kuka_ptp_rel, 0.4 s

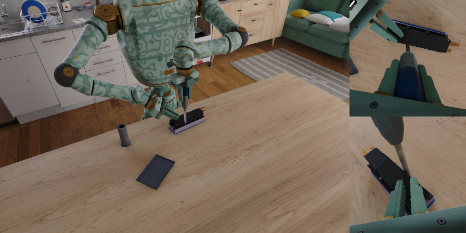R joints 64 51 -113 119 -13 -26 -96, 368 -78 839, 42 70 -57, 86 -51 0, 10. L joints 79 6 -85 96 112 -116 -49, 393 -39 949, -1 0 -100, -8 100 0, 29. Torso joints 354. Base. Camera 1135 -427 1517, -71 32 -63, 45 89 -5

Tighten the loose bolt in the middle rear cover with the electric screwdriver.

L: PTP_REL {A1 -0.30, A2 0.03, A3 -0.08, A4 -0.07, A5 -0.40, A6 0.17, A7 -0.19}
L: GRIP(0.0)
